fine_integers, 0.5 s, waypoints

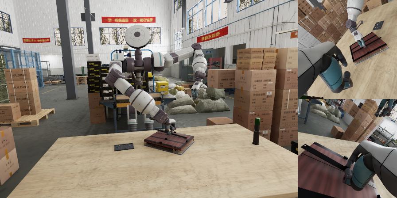R 506 201 68, -15 19 -97, -64 73 24, 0, tips 25 44 133, 28 67 135, 9 56 78. L 330 469 293, 13 0 -99, -82 57 -11, 8, tips 24 -38 133, 26 -79 135, 9 -54 93. Base. Camera 1887 -155 630, -97 13 -19, 14 99 -3
50635,20149,6800,10769,-28473,-3570,0,2498,4391,13311,2757,6657,13528,886,5627,7822,32960,46877,29271,-14089,26824,-936,831,2399,-3759,13290,2637,-7852,13544,895,-5409,9300,0,0,0

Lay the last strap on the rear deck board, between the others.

50633,20265,6378,11273,-28316,-3702,2,2673,5211,12980,2977,5910,13082,888,5554,7851,32975,46903,29287,-14090,26823,-930,834,2391,-3690,13371,2628,-7795,13541,897,-5413,9228,9,-22,0
